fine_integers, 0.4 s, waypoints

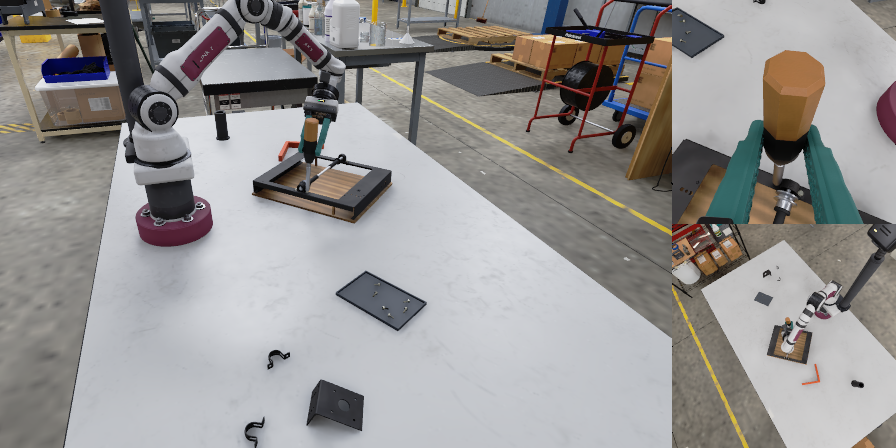R 333 -14 168, -45 -67 -59, -86 51 9, 30. Camera 53 -998 575, 29 81 -52, 94 -33 1
33348,-1421,16805,11564,-19232,4788,3029

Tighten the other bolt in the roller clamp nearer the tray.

33362,-1415,16553,11566,-19242,4788,39
